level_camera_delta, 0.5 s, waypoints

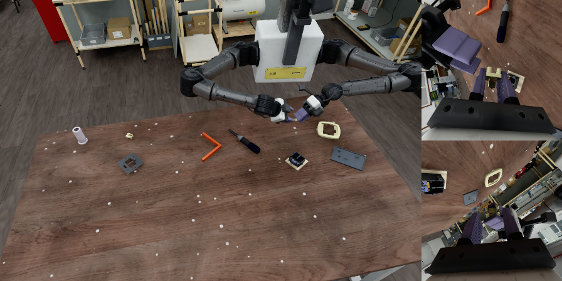R 331 844 885, 74 61 28, 3 -44 90, 41. L 383 862 889, -74 61 -28, 51 78 37, 24. Base. Camera 1824, -2 75 66, 100 2 0

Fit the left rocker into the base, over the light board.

R492501487459491490500 L499504485542495506476 B500500500
